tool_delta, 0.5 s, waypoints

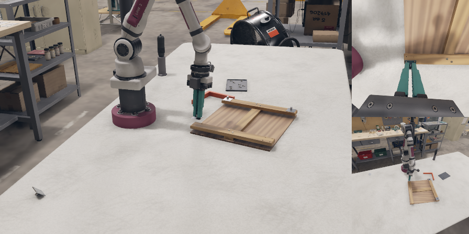R 57 586 1319, -8 99 -11, 82 0 -58, 7. Camera 1419, -1 41 91, 100 4 0

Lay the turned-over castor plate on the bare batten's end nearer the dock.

R505498521500500500494
